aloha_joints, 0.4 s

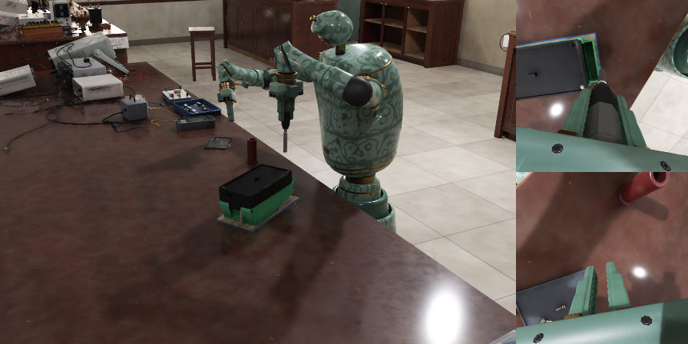R joints 68 55 -44 105 131 -114 -77, 502 -246 142, -1 41 -91, 36 85 38, 13. L joints 129 60 -90 120 160 -130 39, 418 264 289, 1 1 -100, -94 -34 -1, 29. Torso joints 223. Base. Camera 982 2056 843, -23 -90 -37, -97 25 -1
[2.259, 1.050, -1.564, 2.096, 2.785, -2.262, 0.687, 0.26, 1.184, 0.959, -0.772, 1.841, 2.279, -1.996, -1.350, 0.12, 0.223, 0.000, 0.000, 0.000]

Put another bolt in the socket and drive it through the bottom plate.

[2.262, 1.049, -1.564, 2.096, 2.788, -2.263, 0.688, 0.17, 1.277, 0.990, -0.922, 1.757, 2.222, -1.980, -0.852, 0.08, 0.224, 0.000, 0.000, 0.000]
